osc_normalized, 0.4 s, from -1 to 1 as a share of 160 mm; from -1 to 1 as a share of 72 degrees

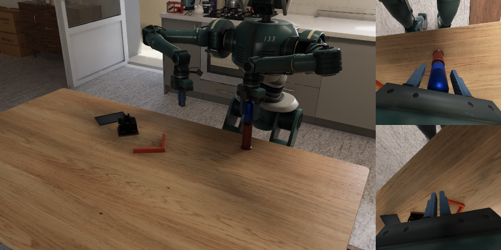R 315 -233 910, 0 0 -100, 36 93 0, 8. L 264 69 917, 1 0 -100, 27 96 0, 60. Base. Camera 1525 641 1551, -73 -51 -45, -57 82 0

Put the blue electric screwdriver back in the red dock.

[0.000, 0.000, 0.000, 0.000, 0.000, 0.000, 0.84, -0.001, 0.000, 0.266, -0.001, -0.004, 0.000, -0.10, 0.000, 0.000, 0.000]
